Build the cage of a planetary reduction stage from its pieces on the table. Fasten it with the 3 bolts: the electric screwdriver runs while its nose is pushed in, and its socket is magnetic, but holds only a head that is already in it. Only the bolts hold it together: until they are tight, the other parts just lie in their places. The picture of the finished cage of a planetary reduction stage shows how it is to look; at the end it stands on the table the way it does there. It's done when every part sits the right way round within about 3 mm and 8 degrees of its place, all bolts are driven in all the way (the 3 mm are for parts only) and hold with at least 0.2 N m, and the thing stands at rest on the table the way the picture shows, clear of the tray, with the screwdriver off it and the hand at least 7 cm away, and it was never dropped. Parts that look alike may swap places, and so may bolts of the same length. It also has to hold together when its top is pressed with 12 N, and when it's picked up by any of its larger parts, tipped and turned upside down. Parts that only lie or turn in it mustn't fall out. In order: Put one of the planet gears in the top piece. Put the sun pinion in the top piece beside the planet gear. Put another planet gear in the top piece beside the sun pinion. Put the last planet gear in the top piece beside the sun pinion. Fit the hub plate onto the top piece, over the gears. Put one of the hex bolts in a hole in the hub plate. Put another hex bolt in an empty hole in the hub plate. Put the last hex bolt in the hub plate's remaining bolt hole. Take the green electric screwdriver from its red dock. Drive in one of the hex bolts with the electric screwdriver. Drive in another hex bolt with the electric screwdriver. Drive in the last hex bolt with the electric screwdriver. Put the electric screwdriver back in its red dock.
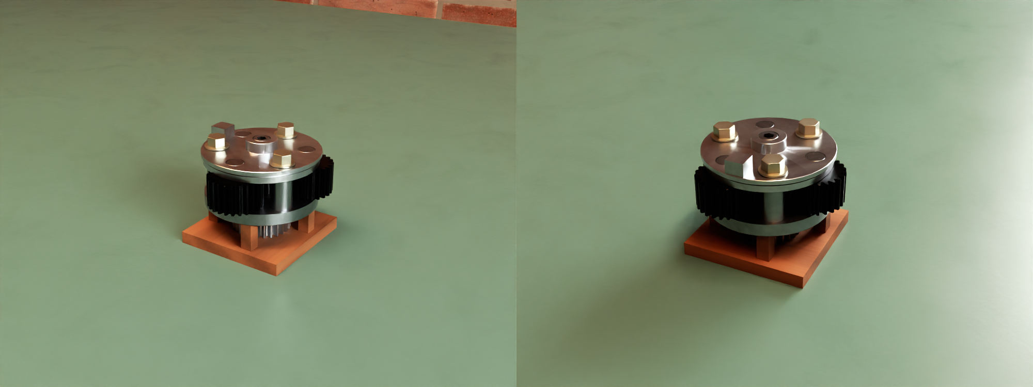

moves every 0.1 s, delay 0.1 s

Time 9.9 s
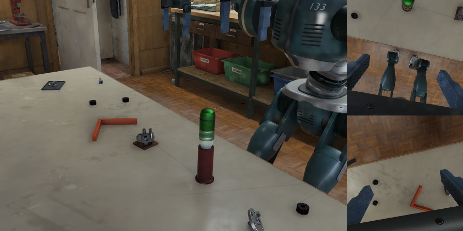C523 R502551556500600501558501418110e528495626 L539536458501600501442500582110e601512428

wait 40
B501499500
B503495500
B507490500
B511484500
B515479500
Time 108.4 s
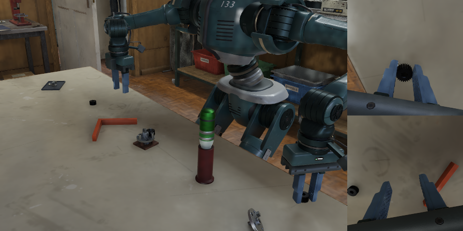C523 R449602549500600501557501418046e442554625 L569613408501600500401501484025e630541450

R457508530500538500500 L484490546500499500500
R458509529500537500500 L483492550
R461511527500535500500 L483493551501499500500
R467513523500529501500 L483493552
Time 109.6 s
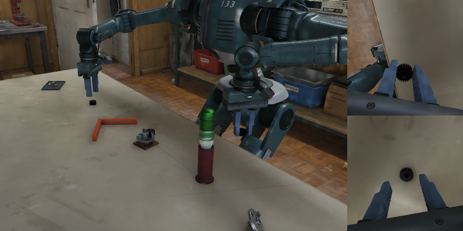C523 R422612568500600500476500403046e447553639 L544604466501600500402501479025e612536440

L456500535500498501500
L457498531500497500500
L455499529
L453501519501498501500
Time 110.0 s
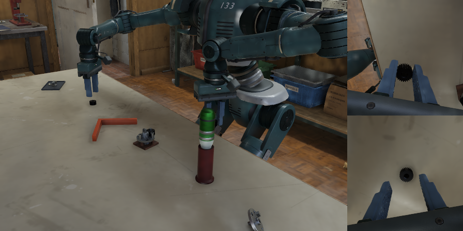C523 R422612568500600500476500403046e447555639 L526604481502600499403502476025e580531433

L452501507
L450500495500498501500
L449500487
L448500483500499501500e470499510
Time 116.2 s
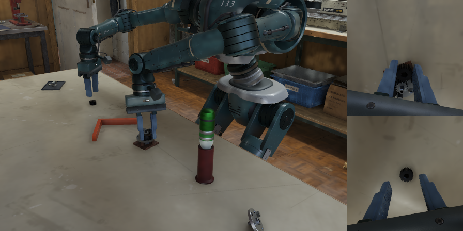C523 R422612568500600500476500403046e447554639 L481614477506598482403501477025e535534448

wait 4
L500501499
hold
L500502500
hold
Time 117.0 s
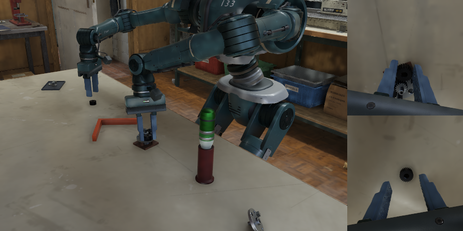C523 R422612568500600500476500403046e447554639 L481615477506598482403501477025e535534448

L500502502
hold
L499502503501500500500
L499502503503500501500
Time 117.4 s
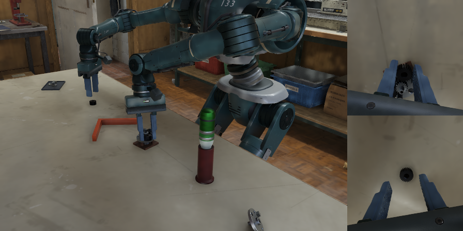C523 R422612568500600500476500403046e447554639 L481615477506598482403501477025e535534448

L499503503508500502500
L500503502511500503500
L500503501512500503500
L500502501509500502500
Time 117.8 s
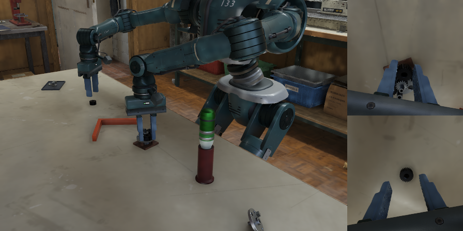C523 R422612568500600500476500403046e447554639 L480615478502600496403501477025e540537444

L500502501505500501500
hold
hold
hold
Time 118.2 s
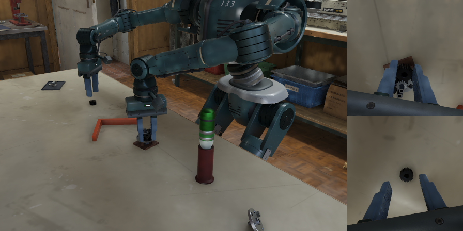C523 R422612568500600500476500403046e447554639 L480616478501600500403501477025e542537443

L500501500e503513499
hold
hold
hold
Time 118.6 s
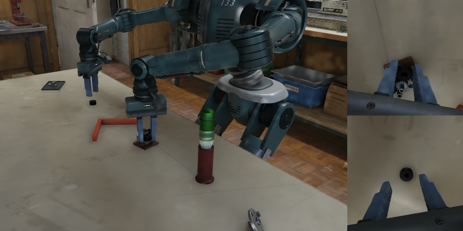C523 R422612568500600500476500403046e447553639 L480616478501600500403501477025e543541443

hold
hold
hold
hold
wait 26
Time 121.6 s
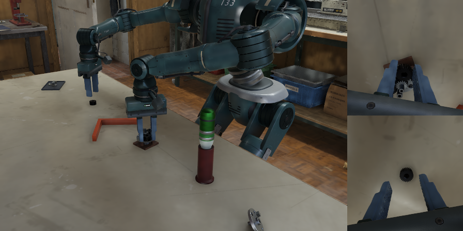C523 R422612568500600500476500403046e447553639 L480616478501600500403501477025e543541443

hold
hold
hold
hold
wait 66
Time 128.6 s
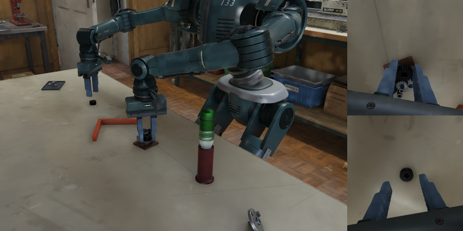C523 R422612568500600500476500403046e447553639 L480616478501600500403501477025e543541443

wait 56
L500501500500500500515
L500501500500500500506
R500500500500500500495
R499502500 L500498500
R498505500500499500497 L500496500
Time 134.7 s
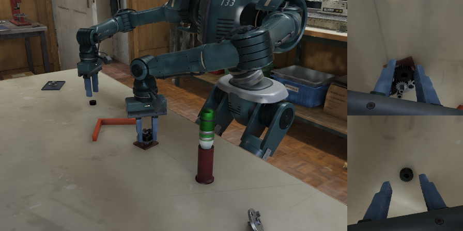C523 R422612568500600500476500403041e447553639 L480616478501600500403501477031e543541443

R497511499 L500491500
R496516499500499500500 L500486500
R496517500 L503481501500499501500
R498515500500499500500 L508477502500497502540
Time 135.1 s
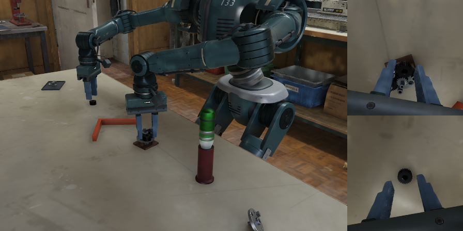C523 R421617568500600500478500403038e447555638 L480612478501600500403501477031e543539443

R499511500 L518480504501494504540
R499507500 L529486506502490507540
L539494508503487510534
L546498510504485512500
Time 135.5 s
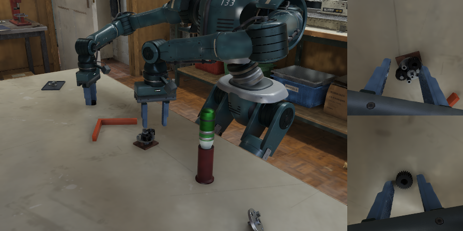C523 R420622568501600500478500402038e447556637 L489604480492600501406493466056e557536437

R500500500 L548501507505484512500
L546502501506484513500
L543501490506485512500
L539500478507485512500
